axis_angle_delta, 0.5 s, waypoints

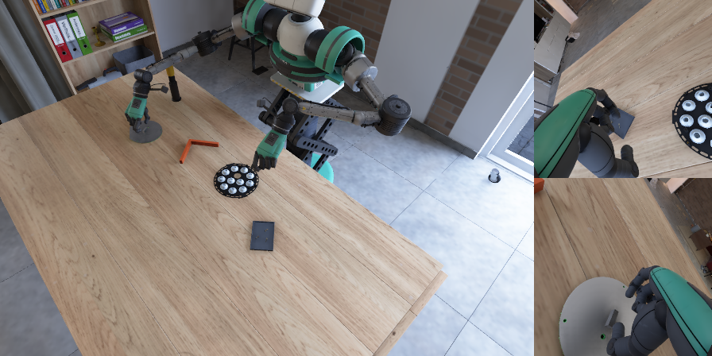R 634 -350 795, 4 -8 -100, 84 54 -1, 25, tips 17 19 107, 16 74 107, 7 44 74, -10 40 66, -22 39 60. L 480 271 934, 1 0 -100, -99 -17 -1, 26, tips 16 -19 106, 16 -75 107, 6 -44 74, -10 -40 66, -21 -39 60. Base. Camera 1023 848 1774, -46 -48 -75, -73 68 1

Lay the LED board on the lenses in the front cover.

right position: -0.6 -0.7 -3.0; rotation: 0.19 -0.20 -0.96 1.8; gripper: 2.6; thumb: 0.0 0.0 0.0; index: 0.0 0.0 0.0; middle: 0.0 0.0 -0.1; ring: 0.0 0.0 0.0; little: 0.0 0.0 0.0
left position: 0.0 0.0 0.0; gripper: 2.6; thumb: 0.0 0.0 0.0; index: 0.0 0.0 0.0; middle: 0.0 0.0 0.0; ring: 0.0 0.0 -0.1; little: 0.0 0.0 0.0
base: 0.0 0.0 0.0
